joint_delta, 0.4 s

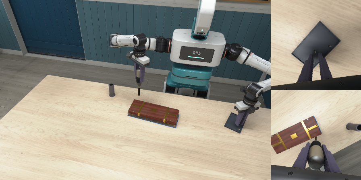R joints 111 72 -82 118 -70 111 90, 345 -328 229, -1 0 -100, -64 -77 0, 37. L joints 61 67 -65 118 -100 94 -105, 388 310 31, 0 1 -100, -45 89 1, 17. Torso joints 267. Base. Camera 1331 -130 938, -76 -17 -62, -22 97 0

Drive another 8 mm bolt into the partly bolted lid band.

R501499501499501502500463 L481500490500481478500492 B500500500
